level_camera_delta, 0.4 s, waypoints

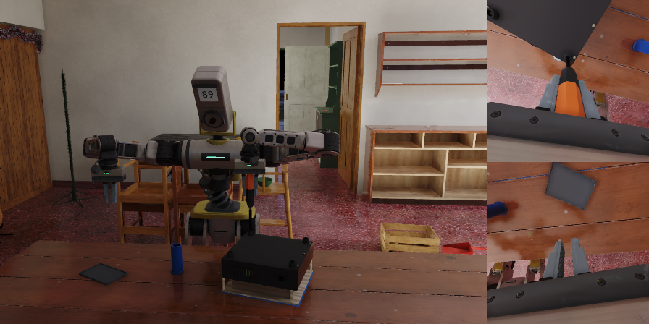R -488 445 1447, 1 100 0, -100 1 -3, 13. L 22 420 1442, 1 100 0, -100 1 7, 27. Base. Camera 702, 0 21 98, 100 1 0

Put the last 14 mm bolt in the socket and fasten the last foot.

R500500500 L500504500499501501481 B499500500
